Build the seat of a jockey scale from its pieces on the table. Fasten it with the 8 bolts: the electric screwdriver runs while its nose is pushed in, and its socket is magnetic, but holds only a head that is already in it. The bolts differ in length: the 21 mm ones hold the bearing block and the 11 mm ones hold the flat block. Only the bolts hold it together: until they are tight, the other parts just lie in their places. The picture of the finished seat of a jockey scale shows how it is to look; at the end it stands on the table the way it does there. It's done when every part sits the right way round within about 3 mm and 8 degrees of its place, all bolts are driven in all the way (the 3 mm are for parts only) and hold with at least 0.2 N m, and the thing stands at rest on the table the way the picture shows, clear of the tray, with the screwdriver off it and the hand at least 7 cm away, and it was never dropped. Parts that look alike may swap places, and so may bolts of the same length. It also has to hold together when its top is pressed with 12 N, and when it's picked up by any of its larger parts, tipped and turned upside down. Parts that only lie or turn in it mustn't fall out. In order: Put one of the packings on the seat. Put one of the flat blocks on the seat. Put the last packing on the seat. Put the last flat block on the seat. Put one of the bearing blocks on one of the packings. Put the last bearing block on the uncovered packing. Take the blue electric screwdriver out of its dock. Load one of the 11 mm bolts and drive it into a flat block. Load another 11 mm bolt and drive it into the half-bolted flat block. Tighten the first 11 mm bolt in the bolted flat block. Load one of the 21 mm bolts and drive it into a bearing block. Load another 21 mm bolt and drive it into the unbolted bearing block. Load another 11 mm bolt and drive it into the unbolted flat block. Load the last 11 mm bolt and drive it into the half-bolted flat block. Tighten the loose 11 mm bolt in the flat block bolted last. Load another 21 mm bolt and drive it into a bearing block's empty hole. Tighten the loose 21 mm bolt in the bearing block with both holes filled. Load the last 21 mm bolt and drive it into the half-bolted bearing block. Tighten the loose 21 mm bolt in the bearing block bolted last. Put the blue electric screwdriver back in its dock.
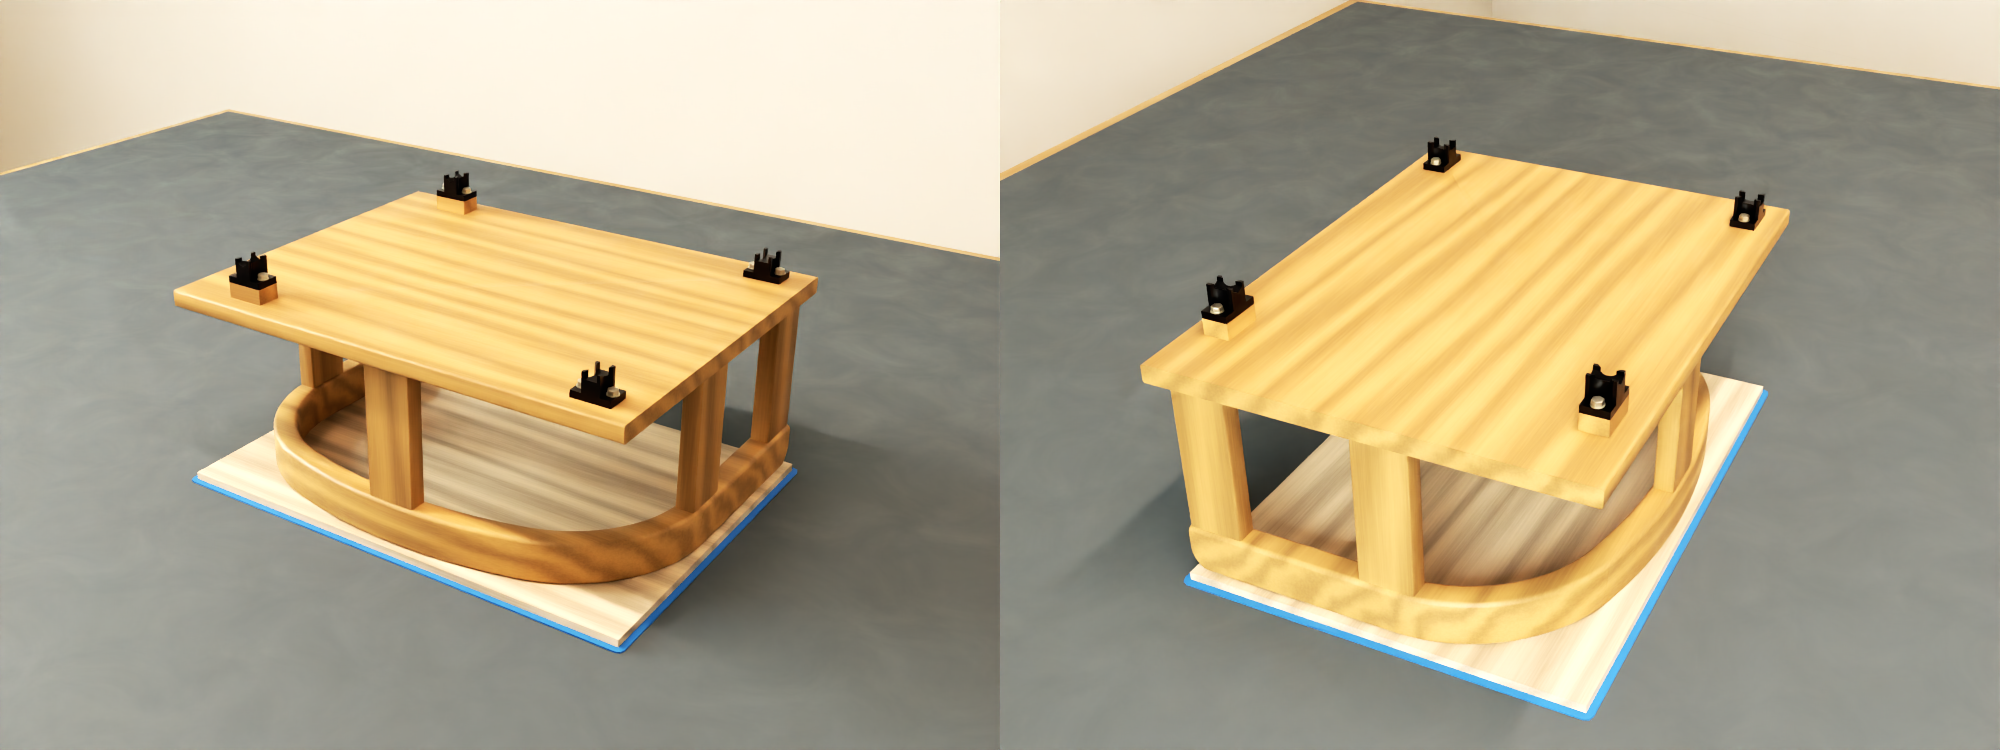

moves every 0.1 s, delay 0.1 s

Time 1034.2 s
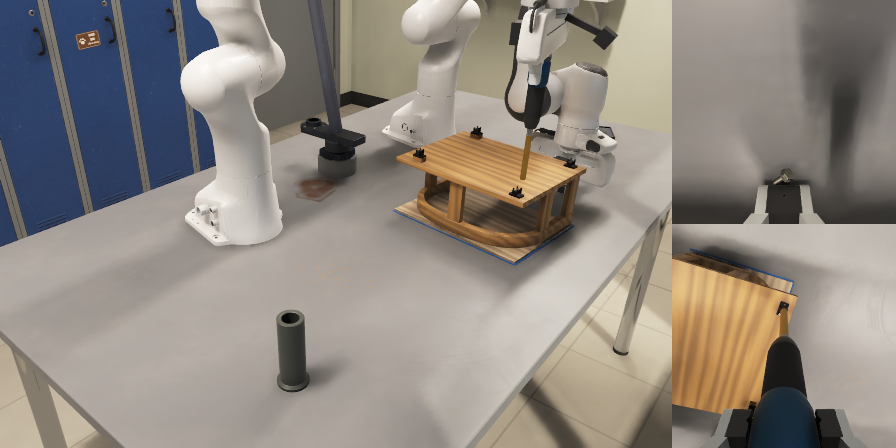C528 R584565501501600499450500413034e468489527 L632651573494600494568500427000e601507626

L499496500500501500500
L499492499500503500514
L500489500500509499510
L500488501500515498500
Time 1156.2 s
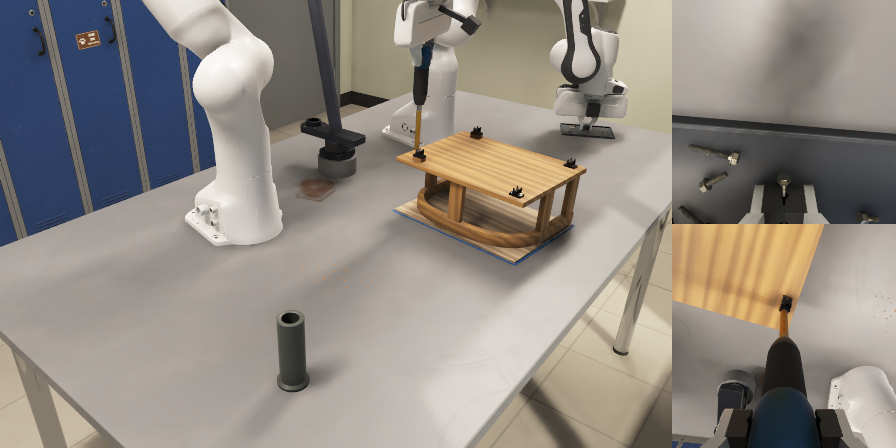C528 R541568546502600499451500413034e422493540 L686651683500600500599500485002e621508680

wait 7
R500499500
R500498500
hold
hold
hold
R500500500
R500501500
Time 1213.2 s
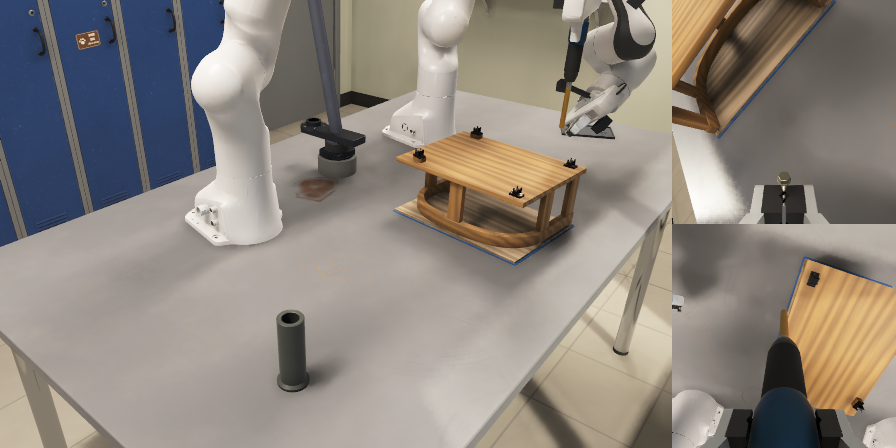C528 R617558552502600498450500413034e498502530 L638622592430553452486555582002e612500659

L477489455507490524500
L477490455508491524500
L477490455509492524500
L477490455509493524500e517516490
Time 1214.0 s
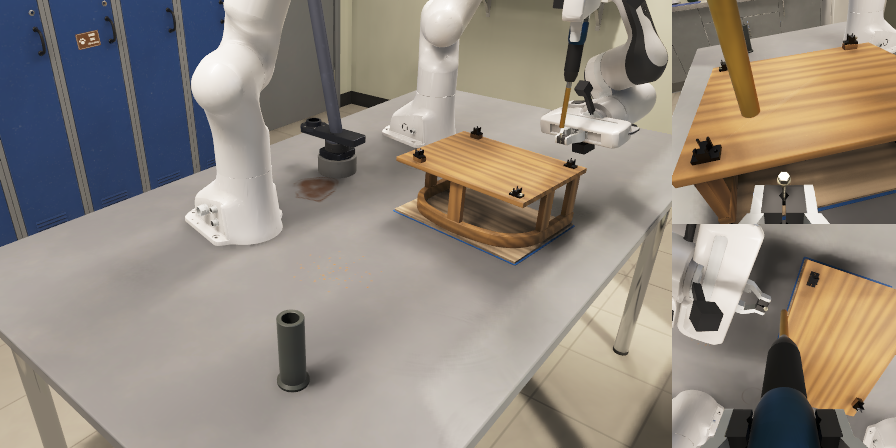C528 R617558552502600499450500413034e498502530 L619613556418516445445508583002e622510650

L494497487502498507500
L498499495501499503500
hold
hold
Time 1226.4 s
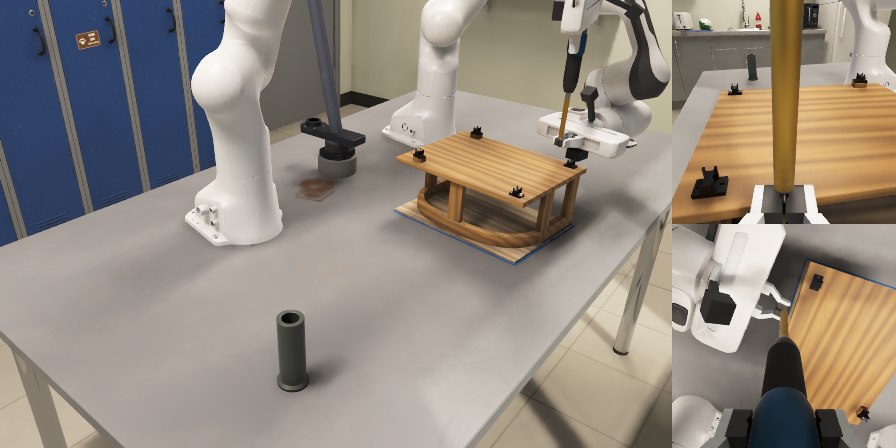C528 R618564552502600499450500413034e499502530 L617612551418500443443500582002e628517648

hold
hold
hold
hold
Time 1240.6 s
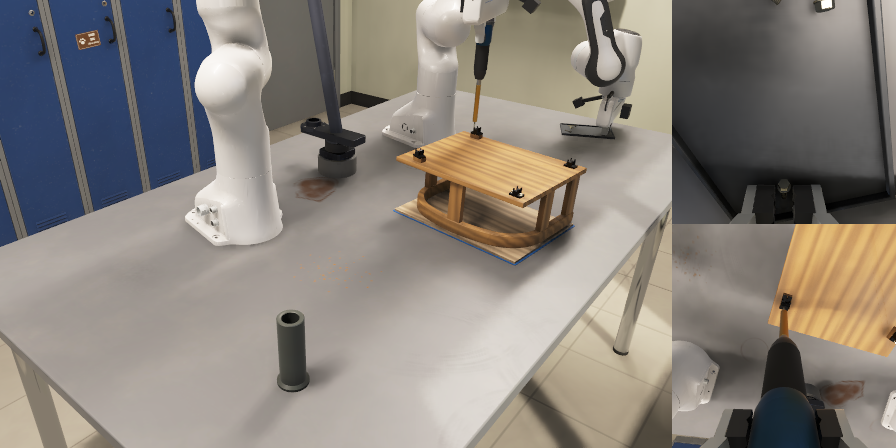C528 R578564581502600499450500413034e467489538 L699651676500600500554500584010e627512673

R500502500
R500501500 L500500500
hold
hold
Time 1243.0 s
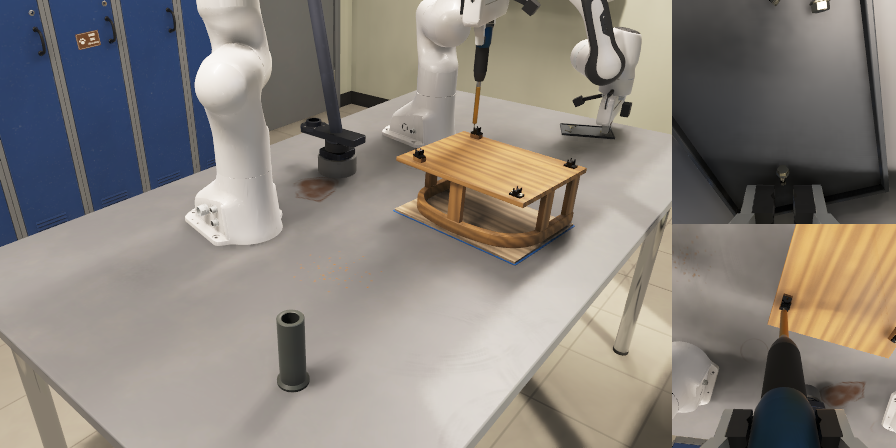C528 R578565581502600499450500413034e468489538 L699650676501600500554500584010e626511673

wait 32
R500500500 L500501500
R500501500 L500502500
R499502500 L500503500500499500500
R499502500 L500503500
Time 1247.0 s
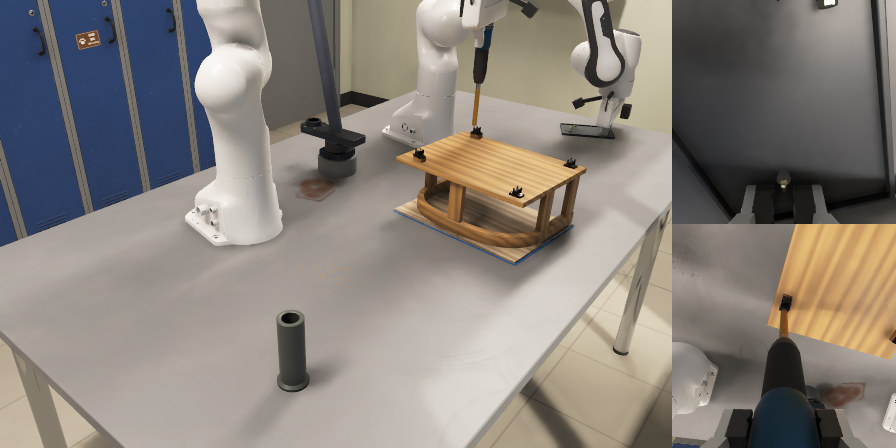C528 R578567581502600499450500413034e468489538 L699652676501600500554500584010e627512673

hold
L500501500
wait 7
R500500500
R500501500
R500502499 L500500500
R500502499
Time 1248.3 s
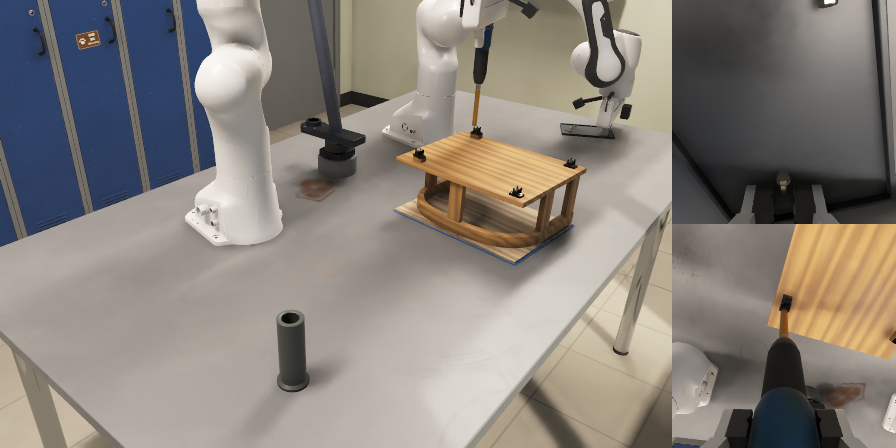C528 R578567581502600499450500413034e468489538 L699652676500600500554500584010e627512673

R500502500
R500502500
hold
R500501500
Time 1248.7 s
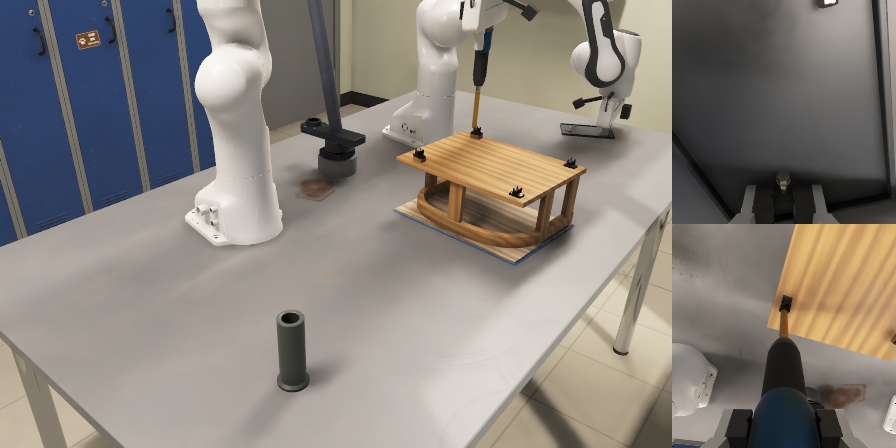C528 R578568581502600499450500413034e468489538 L699652676500600500554500584010e627512673

hold
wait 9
R500501500
R500502501 L500499500
R500504501
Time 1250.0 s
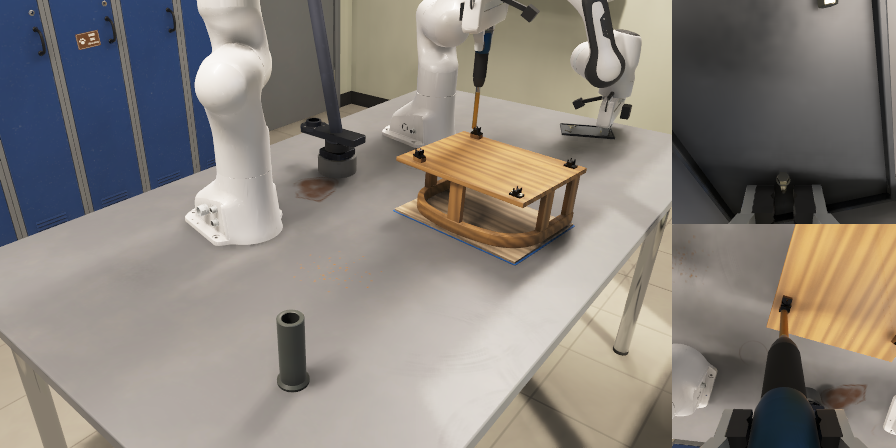C528 R578568581502600499450500413034e468489538 L699652676501600500554500584010e627512673

hold
R500504500
hold
R500504500
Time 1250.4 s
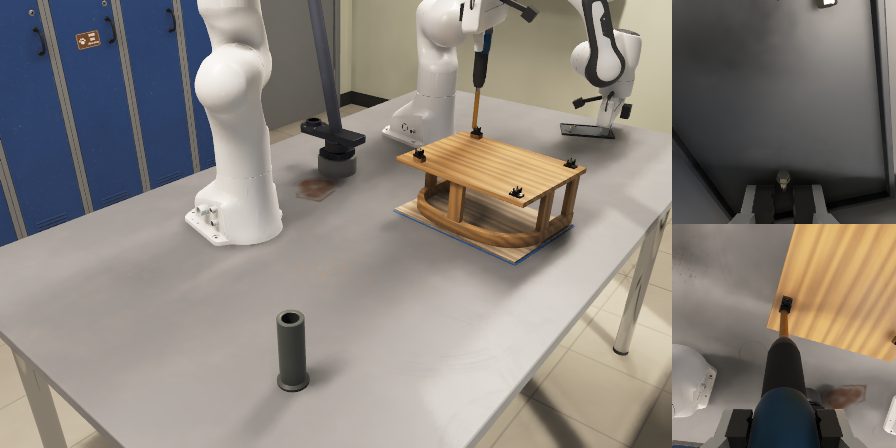C528 R578569581502600498450499413034e469489538 L699651676501600500554500584010e627512673

hold
hold
hold
hold
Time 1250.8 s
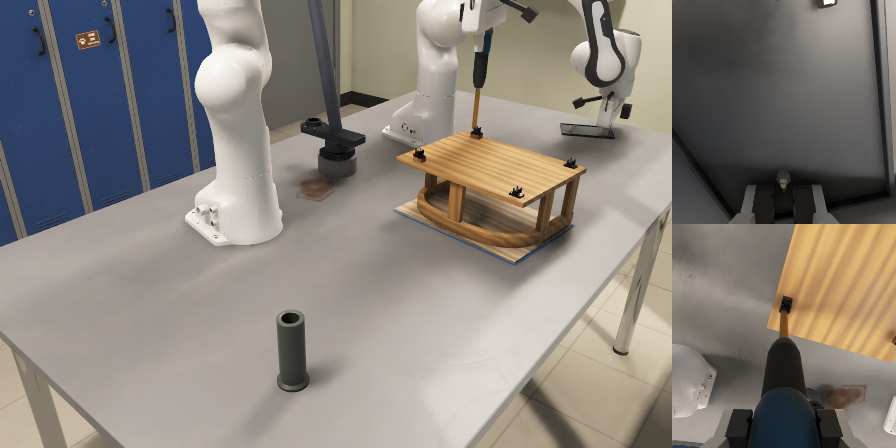C528 R578569581502600498450499413034e469489538 L699651676501600500554500584010e627512673

hold
hold
hold
hold
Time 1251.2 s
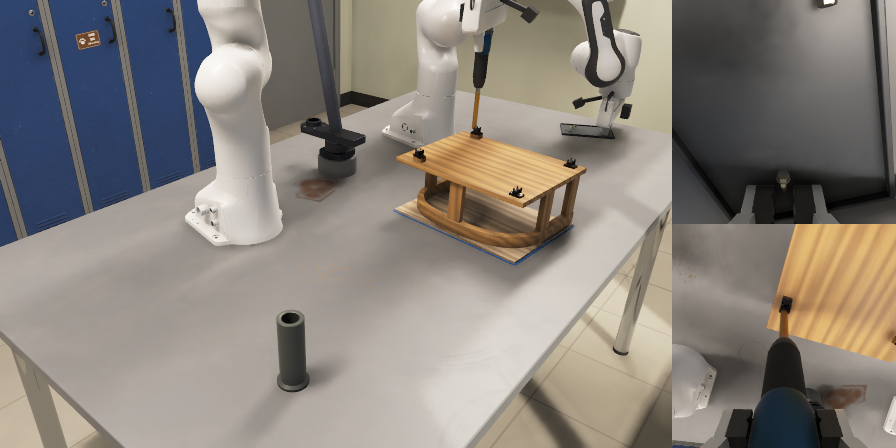C528 R578569581502600498450499413034e469489538 L699651676501600500554500584010e627512673

R499504500
hold
hold
hold
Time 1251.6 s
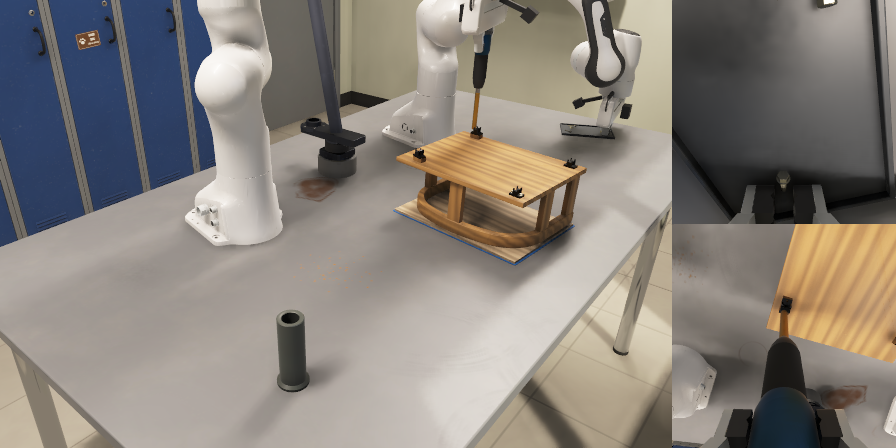C528 R578569581502600498450500413034e468489538 L699651676501600500554500584010e627512673

R500504500
hold
hold
hold
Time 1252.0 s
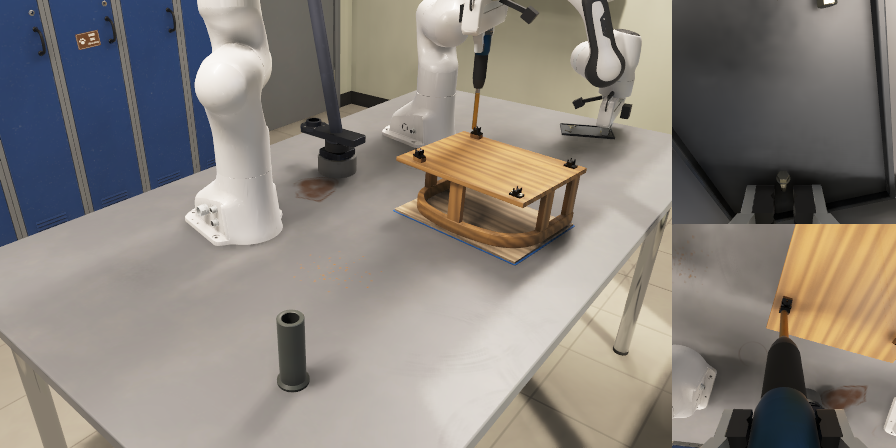C528 R578569581502600498450500413034e469489538 L699651676501600500554500584010e627512673

hold
R500504500
hold
hold
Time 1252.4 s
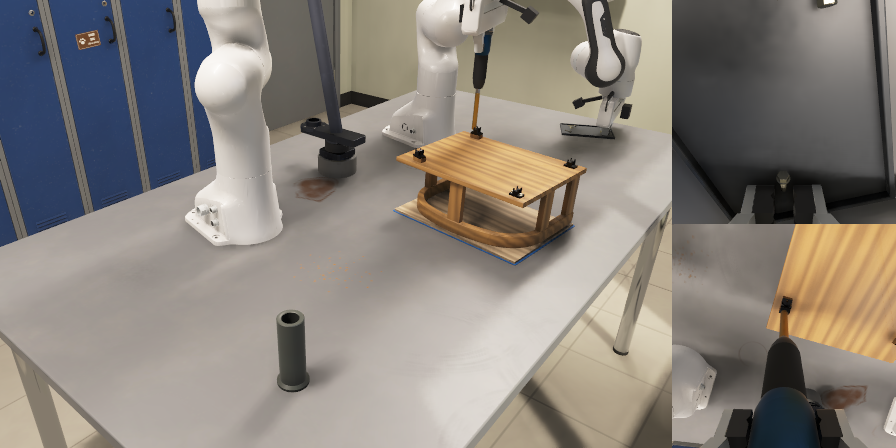C528 R578569581502600498450500413034e469489538 L699651676501600500554500584010e627512673

hold
hold
R500504500
hold
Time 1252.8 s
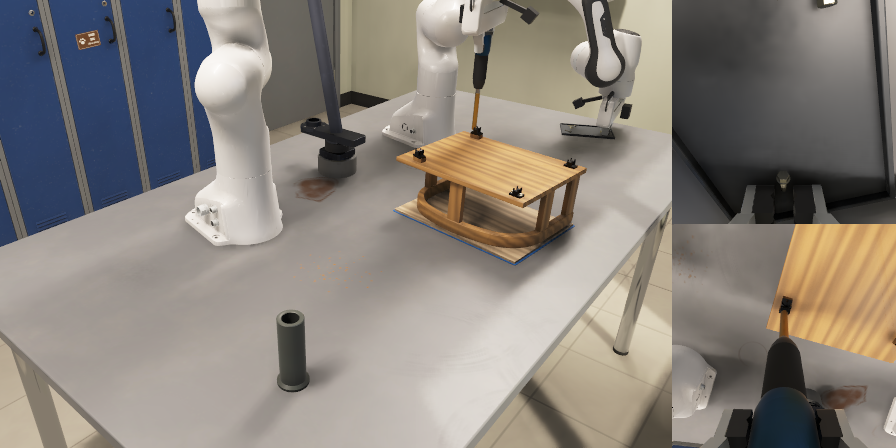C528 R578570581502600498450500413034e469489538 L699651676501600500554500584010e627512673

hold
hold
hold
hold
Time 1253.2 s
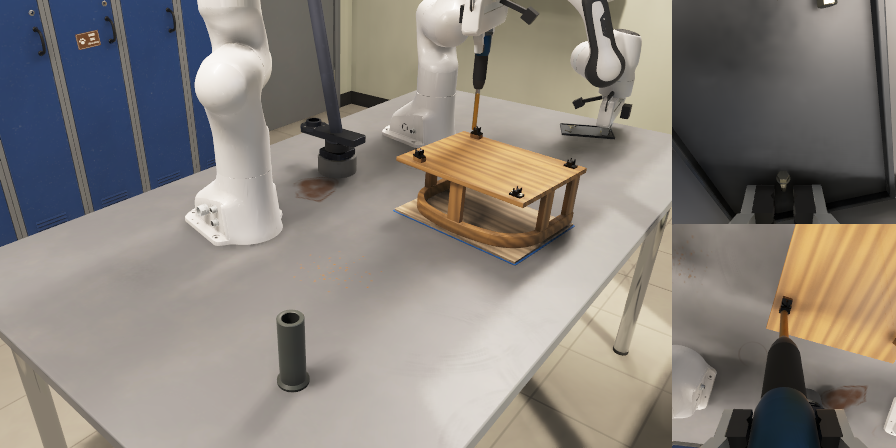C528 R578570581502600498450500413034e469489538 L699651676501600500554500584010e627512673

hold
hold
hold
hold
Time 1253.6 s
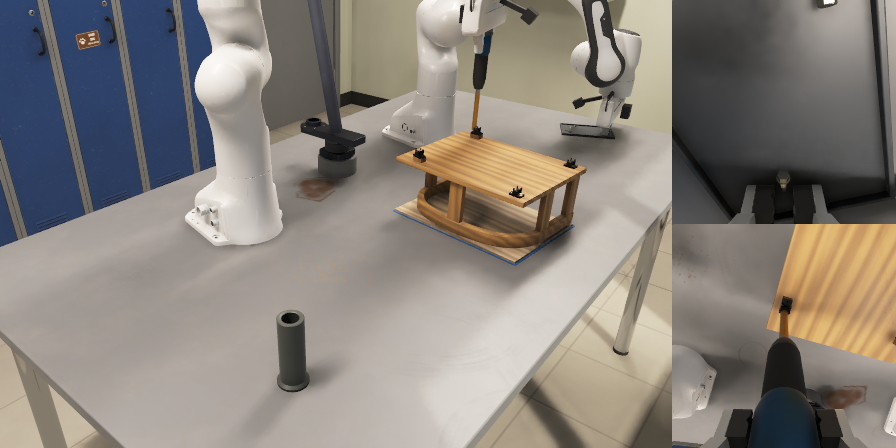C528 R578570581502600498450500413034e469489538 L699651676501600500554500584010e627512673

hold
hold
hold
hold
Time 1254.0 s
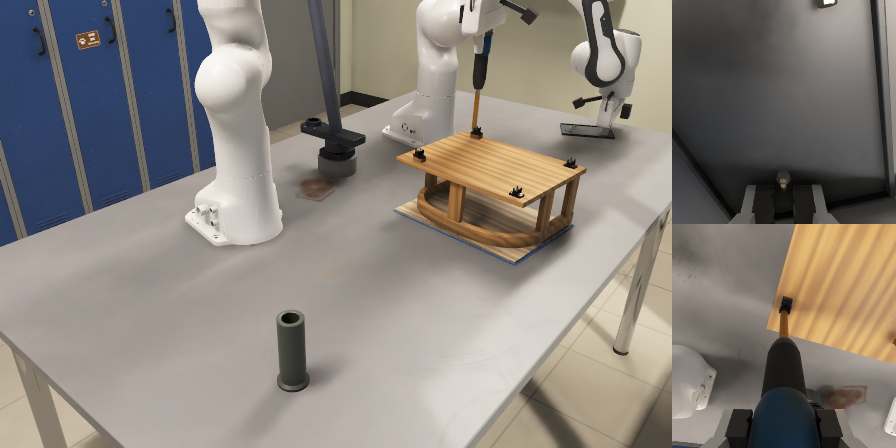C528 R578570581502600498450500413034e469489538 L699651676501600500554500584010e627512673

hold
hold
hold
hold
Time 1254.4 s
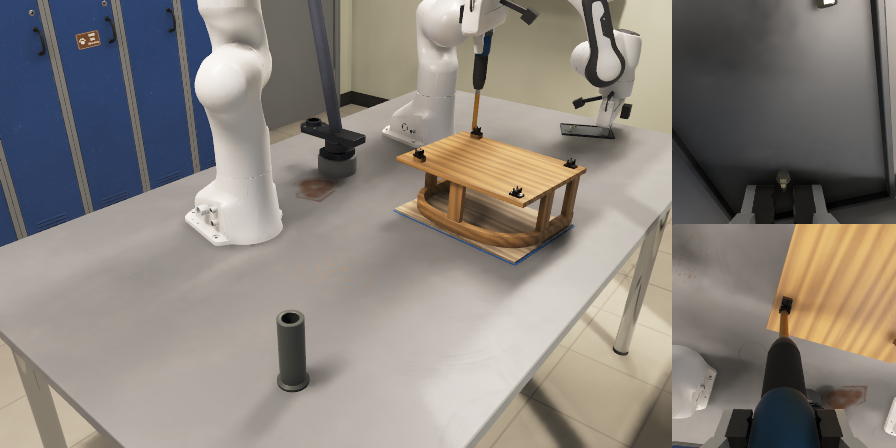C528 R578570581502600498450500413034e469489538 L699651676501600500554500584010e627512673

hold
hold
hold
hold
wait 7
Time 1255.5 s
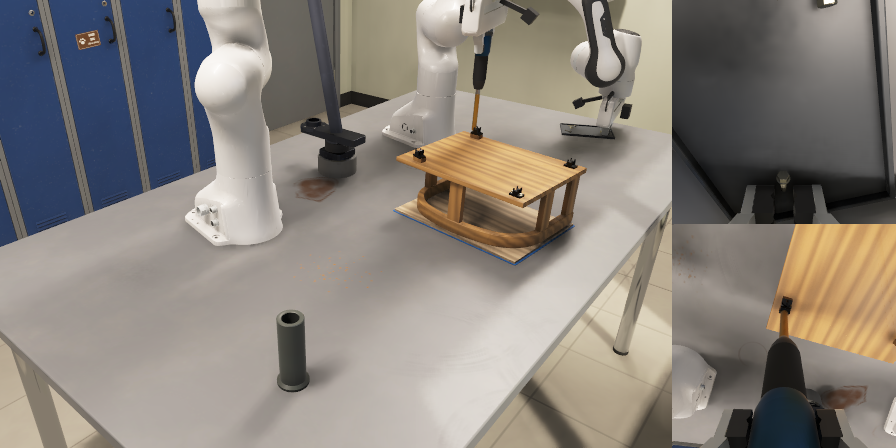C528 R578570581502600498450500413034e469489538 L699651676501600500554500584010e627512673

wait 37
R500502500
R499500500
R499498501
R499495501
R499491501 L500500500500500501490
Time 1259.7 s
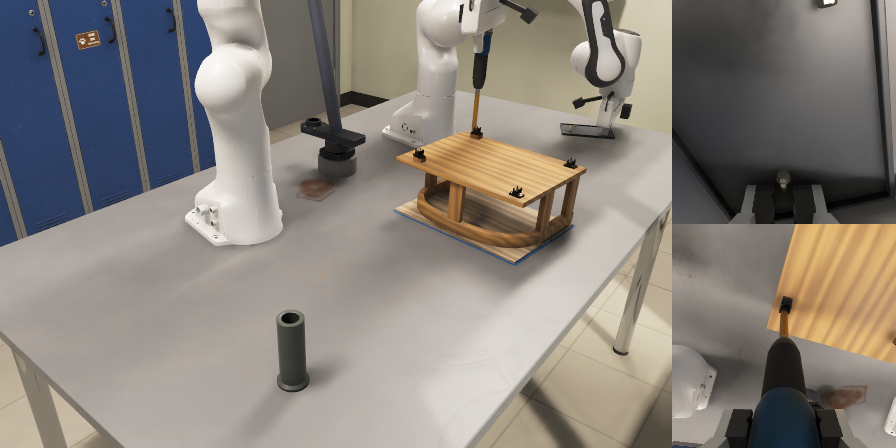C528 R578569581502600498450500413034e468489538 L699651676501600500554500584010e627512673

R503485499
R508482495 L500500499500500500500
R516481489
R523482484 L500500500
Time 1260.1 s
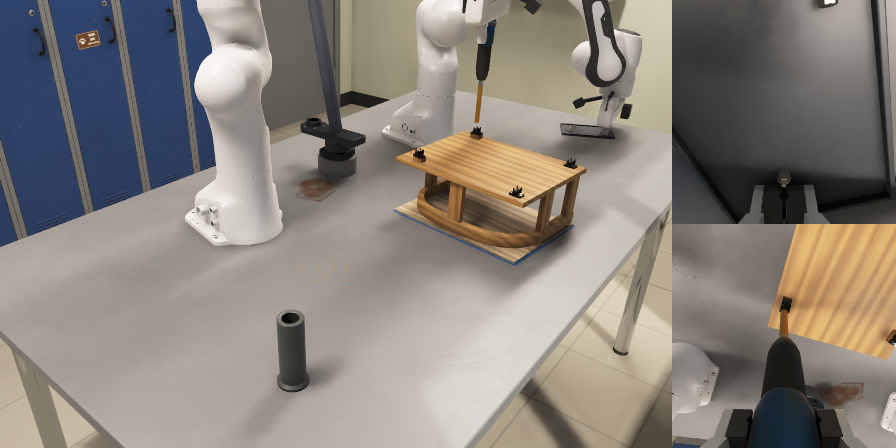C528 R580564580502600499451500413034e468489538 L699651676500600500554500584002e627512673

R530486478
R535491474
R538495473
R539497472
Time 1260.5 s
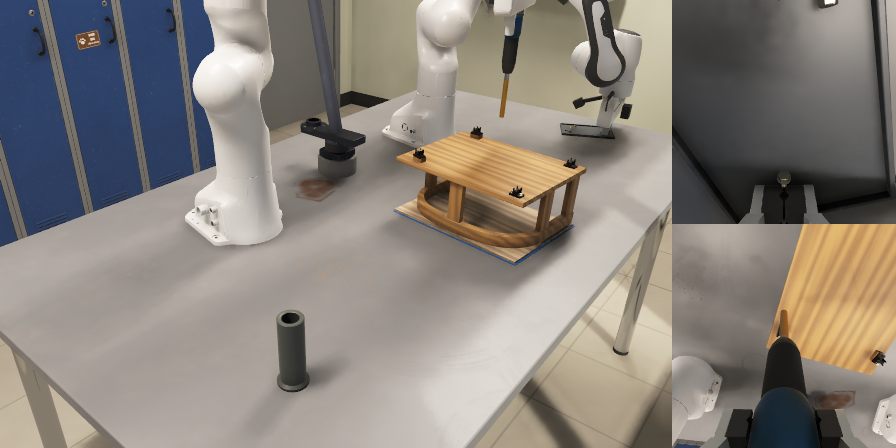C528 R593558571502600499450500413034e476491536 L699651676500600500554500584002e627512673

R539498472
R539499472
R535499475
R530499478
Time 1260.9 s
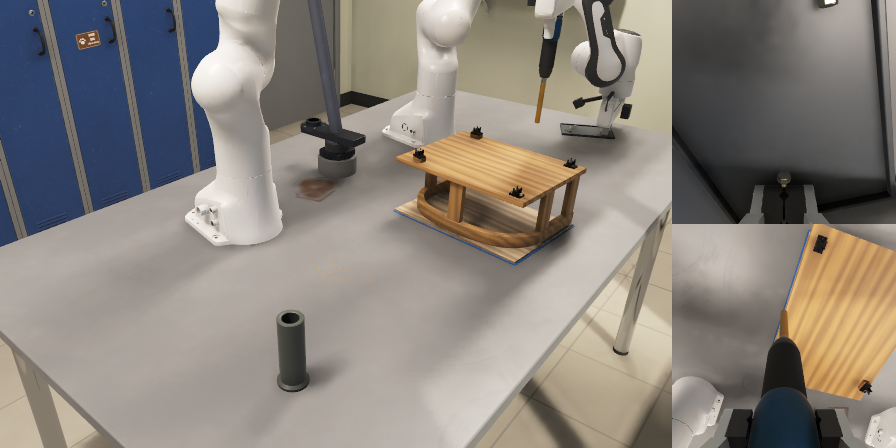C528 R609558559501600499450500413034e490497532 L699651676500600500554500584002e627512673

R523499484
R515500490
R508499495
hold
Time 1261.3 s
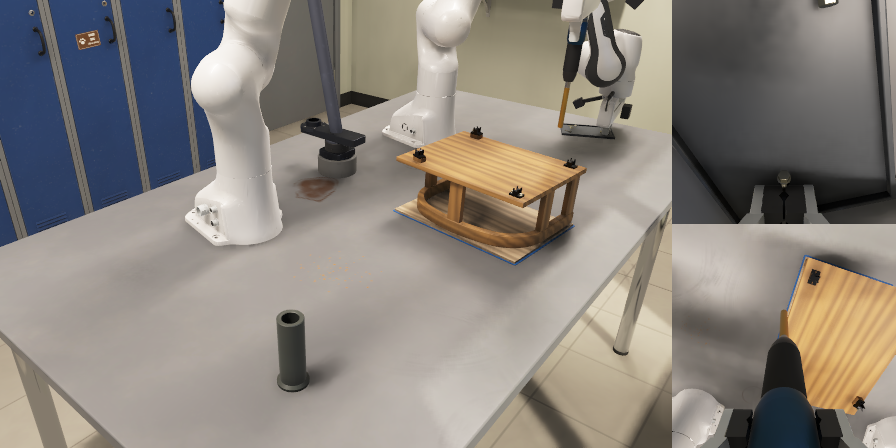C528 R617558553502600499450500413034e498502530 L699651676500600500554500584002e627512673

hold
hold
R500499500
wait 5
L500498500
L500495500
L499490497499499500500
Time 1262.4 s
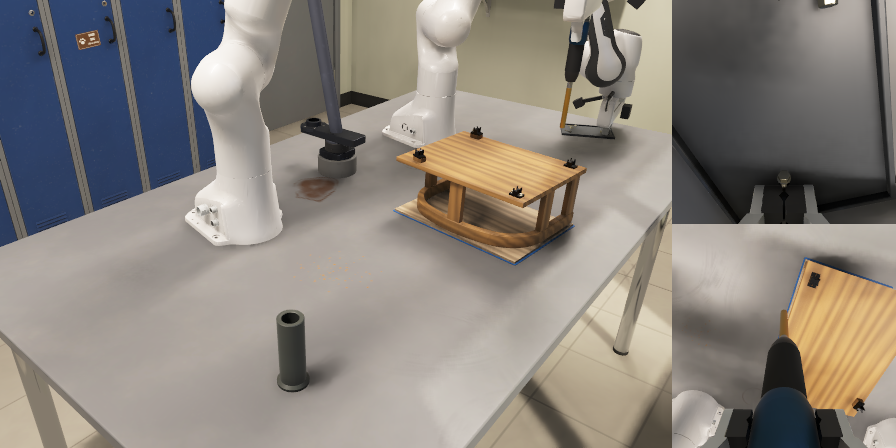C528 R618558552502600499450500413034e499502530 L699651676500600500554500584002e627512673

L496484493499498502500
L491481486498496504500
L485481476496494507500
L479484468495492509500e484487497
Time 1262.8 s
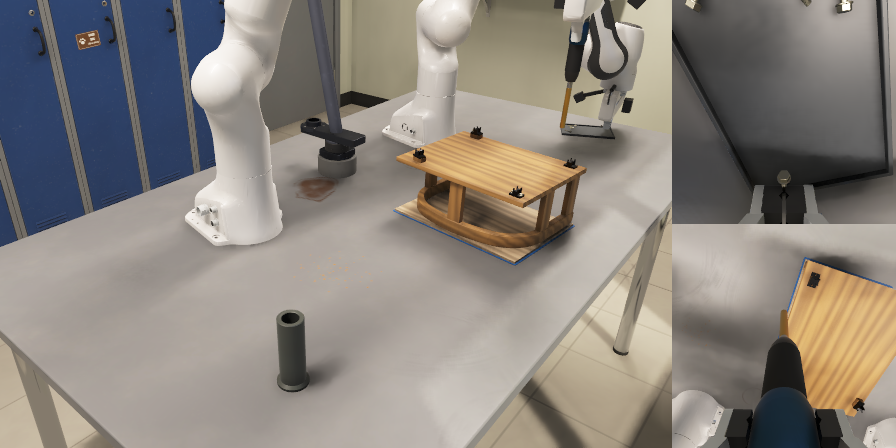C528 R618558552502600499450500413034e499502530 L697645673498600498551502586002e622508672

L476487462494491511500
L473489459493490512500
L472489457494489513500
L472489457494489514500
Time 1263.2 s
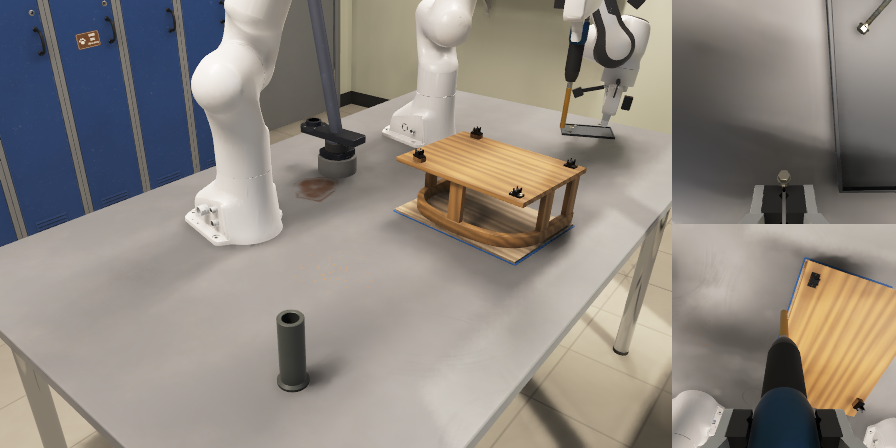C528 R618558552502600499450500413034e499502530 L687640658484598489538516591002e616503670

L472489457495489514500
L472489457495490514500
L473489457495490514500
L473490457496490515500
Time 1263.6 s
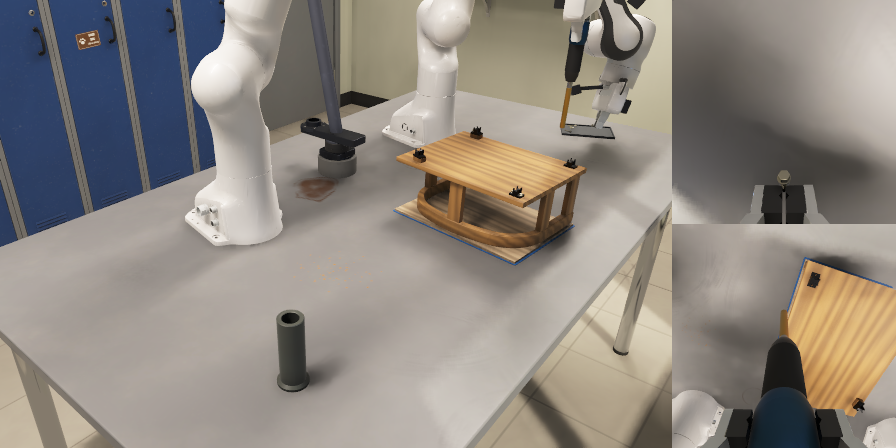C528 R618558552502600499450500413034e499502530 L675635640469593479518528594002e612500666

L473489457496490515500
L472489456496491515500
L472489456497491516500
L472490456498491516500
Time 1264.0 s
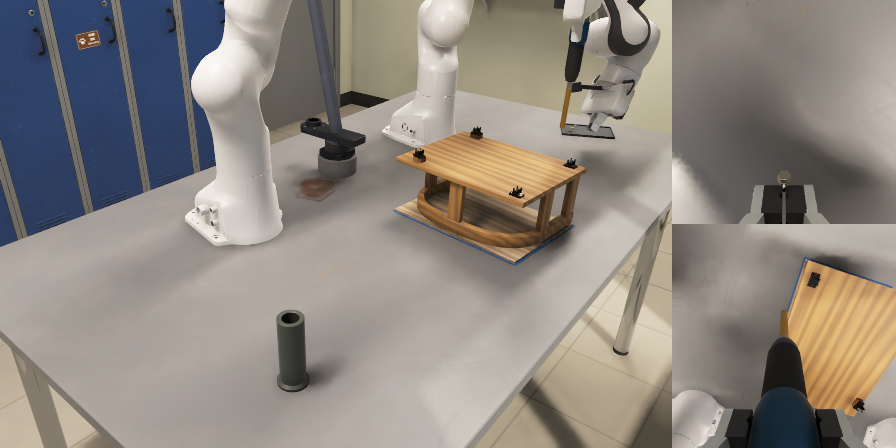C528 R618558552502600499450500413034e499502530 L664631623454583469498534594002e610499662

L473490457498491516500
L472489457498492516500
L472488457498492516500
L472488456498493517500
